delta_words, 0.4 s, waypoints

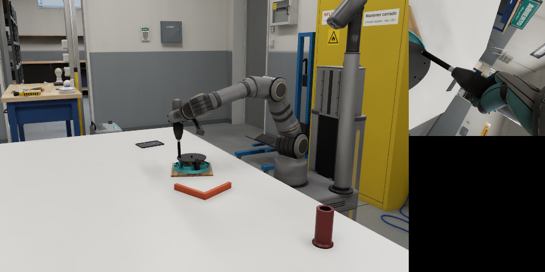R -91 270 1345, 15 40 91, -99 3 15, 0, tips 13 38 101, 17 43 102, 4 33 100. Base. Camera 448, 0 23 97, 100 1 0

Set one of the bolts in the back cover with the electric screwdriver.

R right 4 down 1 near 6 tipaway 3 tipleft 1t505528483i499478487m500497499 B500500500
